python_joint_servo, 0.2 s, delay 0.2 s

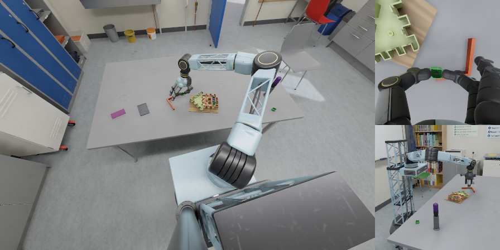R joints 46 79 76 100 -75 70 -48, 729 30 73, -5 13 -99, -12 98 13, 22, tips 0 -26 158, 30 95 176, 0 20 160, -30 94 176. Torso joints 503. Base. Camera 3 186 876, 47 -13 -88, -26 -96 0
arm.servo_j([0.809, 1.383, 1.324, 1.751, -1.304, 1.228, -0.833])
arm.gripper.move(0.022)
arm.move_thumb(0.000, -0.026, 0.158)
arm.move_index(0.030, 0.095, 0.176)
arm.move_middle(0.000, 0.020, 0.160)
arm.move_ring(-0.030, 0.094, 0.176)
torso.move(0.503)
base.move(0.000, 0.000, 0.000)

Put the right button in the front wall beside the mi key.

arm.servo_j([1.002, 1.424, 1.377, 1.811, -1.288, 1.273, -1.360])
arm.gripper.move(0.007)
arm.move_thumb(0.000, -0.022, 0.157)
arm.move_middle(0.000, 0.014, 0.158)
arm.move_ring(-0.030, 0.095, 0.176)
torso.move(0.504)
